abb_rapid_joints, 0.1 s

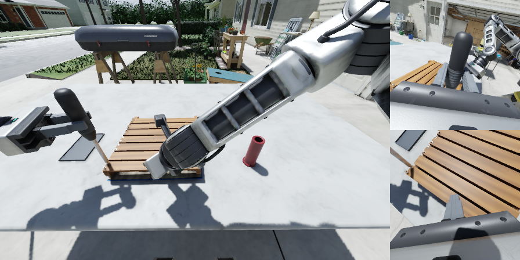R joints 117 3 -120 118 -126 42 91, 374 107 70, 42 45 -79, 73 -69 0, 0. L joints -8 54 26 113 -43 68 -61, 382 269 219, 35 -94 -3, -94 -35 0, 34. Torso joints 281. Base. Head 0 40. Camera 125 0 404, 77 0 -64, 0 -100 0
T_ROB_R: MoveAbsJ [116.5,3.2,-120.0,118.2,-125.8,42.4,91.1], vmax, fine, tool0;
T_ROB_R: g_MoveTo 0.0;
T_ROB_L: MoveAbsJ [-7.7,54.1,26.3,112.7,-42.9,68.3,-60.7], vmax, fine, tool0;
T_ROB_L: g_MoveTo 33.5;
Set_torso [281.1];
Set_base [0.0,0.0,0.0];
Set_head [0.1,39.9];

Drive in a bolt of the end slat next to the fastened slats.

T_ROB_R: MoveAbsJ [116.4,3.0,-120.1,118.0,-125.7,42.5,91.0], vmax, fine, tool0;
T_ROB_R: g_MoveTo 0.3;
T_ROB_L: MoveAbsJ [-7.8,53.9,26.2,112.7,-42.9,68.3,-60.9], vmax, fine, tool0;
T_ROB_L: g_MoveTo 23.6;
Set_head [0.2,39.9];
